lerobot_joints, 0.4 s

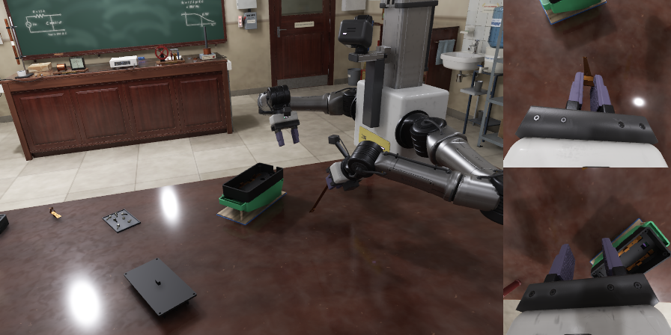R joints 85 38 -66 123 102 -83 -7, 401 -63 287, -4 45 -89, 100 5 -2, 47. L joints 69 82 -61 133 119 -57 -42, 372 250 260, 14 -71 -69, -99 -11 -9, 15. Torso joints 248. Base. Camera 847 1183 779, -21 -89 -41, -96 26 -6
{"right_j1.pos": 84.5, "right_j2.pos": 38.2, "right_j3.pos": -66.3, "right_j4.pos": 123.1, "right_j5.pos": 102.3, "right_j6.pos": -82.6, "right_j7.pos": -6.6, "right_grip.pos": 50, "left_j1.pos": 69.0, "left_j2.pos": 82.3, "left_j3.pos": -61.1, "left_j4.pos": 132.8, "left_j5.pos": 118.8, "left_j6.pos": -57.4, "left_j7.pos": -41.6, "left_grip.pos": 16, "t1.pos": 248.4, "forward.pos": 0.0, "left.pos": 0.0, "turn_left.pos": 0.0}

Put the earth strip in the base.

{"right_j1.pos": 82.4, "right_j2.pos": 33.8, "right_j3.pos": -67.0, "right_j4.pos": 122.5, "right_j5.pos": 100.0, "right_j6.pos": -80.0, "right_j7.pos": -10.8, "right_grip.pos": 54, "left_j1.pos": 66.3, "left_j2.pos": 75.6, "left_j3.pos": -65.6, "left_j4.pos": 136.8, "left_j5.pos": 118.9, "left_j6.pos": -36.9, "left_j7.pos": -38.3, "left_grip.pos": 0, "t1.pos": 247.5, "forward.pos": 0.0, "left.pos": 0.0, "turn_left.pos": 0.0}
